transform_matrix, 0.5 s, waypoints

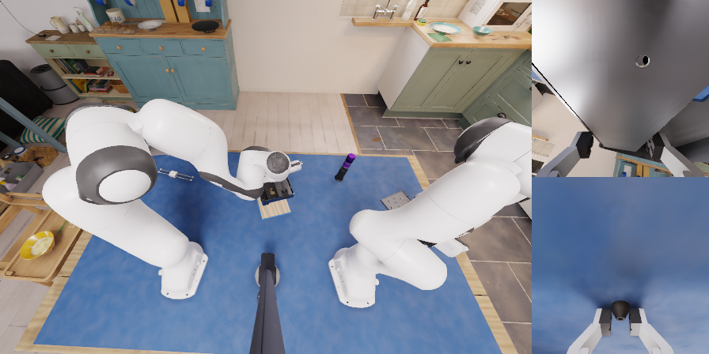R 170 -701 16, -16 16 -97, -71 -71 0, 18. L 396 -33 197, 46 -5 -89, -29 94 -20, 59. Camera -89 3 901, 55 2 -83, 4 -100 0
right matrix: 0.689 -0.707 -0.160 0.170 -0.689 -0.707 0.158 -0.701 -0.224 0.001 -0.974 0.016; gripper: 0.018
left matrix: -0.840 -0.288 0.460 0.396 -0.347 0.937 -0.047 -0.033 -0.417 -0.199 -0.887 0.197; gripper: 0.059

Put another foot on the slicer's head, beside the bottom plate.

right matrix: 0.689 -0.707 -0.160 0.170 -0.689 -0.707 0.158 -0.701 -0.225 0.002 -0.974 0.016; gripper: 0.014
left matrix: -0.840 -0.288 0.460 0.396 -0.346 0.937 -0.047 -0.033 -0.418 -0.199 -0.886 0.197; gripper: 0.074
